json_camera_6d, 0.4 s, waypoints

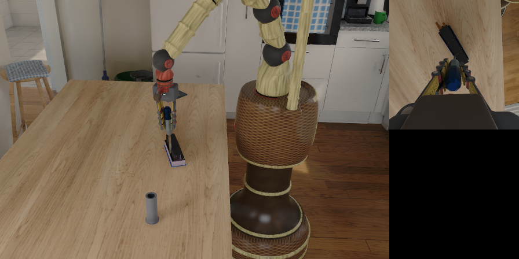R -107 -23 1594, 3 84 54, 96 12 -25, 29. Base. Camera 944, 1 -87 -49
{"arm": {"position": [-0.107, -0.023, 1.594], "rotation": [0.274, -0.526, 0.805, 0.961, 0.122, -0.247], "gripper": 0.029}, "base": [0.000, 0.000, 0.000]}

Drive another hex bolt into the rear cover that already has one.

{"arm": {"position": [-0.107, -0.026, 1.597], "rotation": [0.274, -0.528, 0.804, 0.961, 0.121, -0.248], "gripper": 0.015}, "base": [0.000, 0.000, 0.000]}
